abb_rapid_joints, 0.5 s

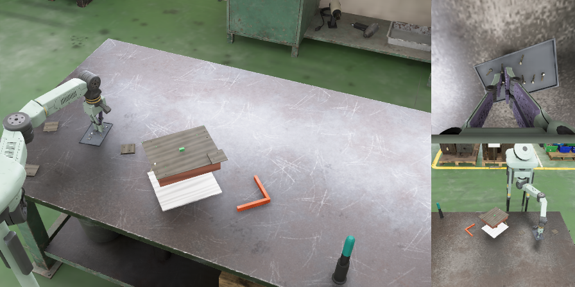R joints -38 92 95 53 85 87 86, 889 137 20, 0 0 -100, -98 18 0, 6. Torso joints 614. Base. Camera -396 -983 1448, 66 29 -69, 39 -92 -1
MoveAbsJ [-37.9,92.0,95.2,52.8,85.4,87.0,86.0], vmax, fine, tool0;
g_MoveTo 6.0;
Set_torso [613.7];
Set_base [0.0,0.0,0.0];

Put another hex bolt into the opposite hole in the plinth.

MoveAbsJ [-37.6,93.5,93.3,52.6,83.1,89.4,85.3], vmax, fine, tool0;
g_MoveTo 0.1;
Set_base [0.1,-0.1,0.0];
